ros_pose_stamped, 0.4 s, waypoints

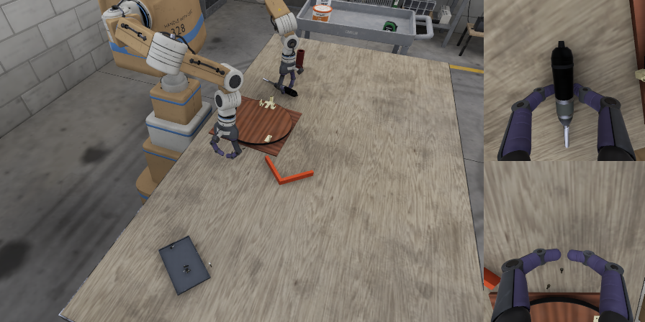R 412 -348 25, -2 -13 -99, -99 11 0, 9, tips 0 -13 130, 0 12 130. L 497 177 19, 5 -2 -100, -45 -89 -1, 23, tips 0 19 145, 0 -20 146. Base. Camera 758 -1078 824, -25 65 -71, 93 36 1
right_pose: {position: {x: 0.4125, y: -0.3482, z: 0.0250}, orientation: {x: 0.664, y: -0.744, z: 0.044, w: 0.052}}
right_gripper: {position: 0.0087}
right_thumb: {thumb_x: 0.0000, thumb_y: -0.0132, thumb_z: 0.1303}
right_index: {index_x: 0.0000, index_y: 0.0120, index_z: 0.1303}
left_pose: {position: {x: 0.4973, y: 0.1772, z: 0.0191}, orientation: {x: 0.973, y: -0.230, z: 0.025, w: 0.003}}
left_gripper: {position: 0.0226}
left_thumb: {thumb_x: 0.0000, thumb_y: 0.0193, thumb_z: 0.1454}
left_index: {index_x: 0.0000, index_y: -0.0199, index_z: 0.1459}
base: {forward: 0.0000, left: 0.0000, turn_left: 0.000}

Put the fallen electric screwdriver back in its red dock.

right_pose: {position: {x: 0.4125, y: -0.3483, z: 0.0249}, orientation: {x: 0.664, y: -0.744, z: 0.044, w: 0.052}}
right_gripper: {position: 0.0085}
right_index: {index_x: 0.0000, index_y: 0.0122, index_z: 0.1305}
left_pose: {position: {x: 0.4965, y: 0.1777, z: 0.0192}, orientation: {x: 0.973, y: -0.230, z: 0.027, w: 0.003}}
left_gripper: {position: 0.0306}
left_thumb: {thumb_x: 0.0000, thumb_y: 0.0243, thumb_z: 0.1455}
left_index: {index_x: 0.0000, index_y: -0.0250, index_z: 0.1456}
base: {forward: 0.0000, left: 0.0007, turn_left: 0.000}
